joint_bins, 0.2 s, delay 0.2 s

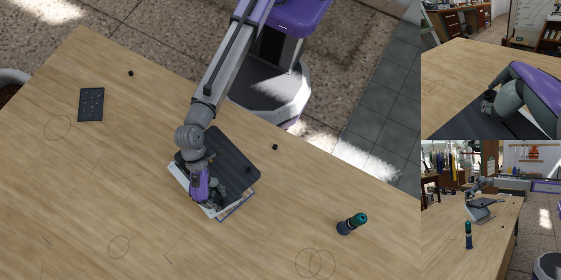R joints -9 94 303 37 -59 3, 902 270 185, -15 60 -79, 98 18 -5, 13, tips 15 25 121, 15 70 123, 7 36 83, -9 31 77, -18 32 69. Torso joints 545. Base. Camera 1144 405 1300, -33 -22 -92, -52 85 -2

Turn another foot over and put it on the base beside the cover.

128 129 128 128 127 128 36 128 128 128 128 128 128 128 128 128 128 128 128 128 128 128 128 128 128 128
